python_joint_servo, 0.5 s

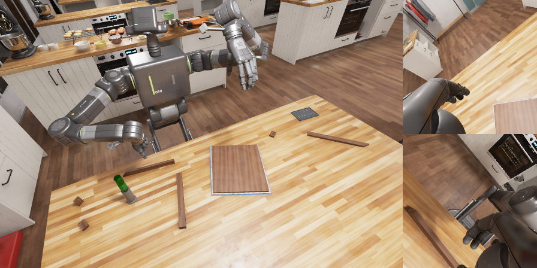R joints 73 54 -76 118 -74 104 58, 307 -220 141, 15 12 -98, -98 -11 -16, 32, tips 15 24 124, 24 70 125, 6 71 125, -10 40 66, -21 39 59. L joints 107 41 -52 102 76 -115 53, 450 201 490, 0 0 -100, -100 0 0, 96, tips 15 12 123, 21 -106 124, 4 -106 125, -13 -107 122, -28 -104 102. Torso joints 283. Base. Camera 1011 -166 850, -68 25 -69, 41 91 -7
right.servo_j([1.274, 0.946, -1.322, 2.067, -1.295, 1.815, 1.011])
right.gripper.move(0.032)
right.move_thumb(0.015, 0.024, 0.124)
right.move_index(0.024, 0.070, 0.125)
right.move_middle(0.006, 0.071, 0.125)
right.move_ring(-0.010, 0.040, 0.066)
right.move_little(-0.021, 0.039, 0.059)
left.servo_j([1.860, 0.708, -0.901, 1.783, 1.333, -2.006, 0.920])
left.gripper.move(0.096)
left.move_thumb(0.015, 0.012, 0.123)
left.move_index(0.021, -0.106, 0.124)
left.move_middle(0.004, -0.106, 0.125)
left.move_ring(-0.013, -0.107, 0.122)
left.move_little(-0.028, -0.104, 0.102)
torso.move(0.283)
base.move(0.000, 0.000, 0.000)

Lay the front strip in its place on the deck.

right.servo_j([1.230, 0.932, -1.362, 1.967, -1.222, 1.809, 1.214])
right.move_thumb(0.015, 0.023, 0.124)
right.move_little(-0.021, 0.039, 0.060)
base.move(0.000, 0.000, -0.001)
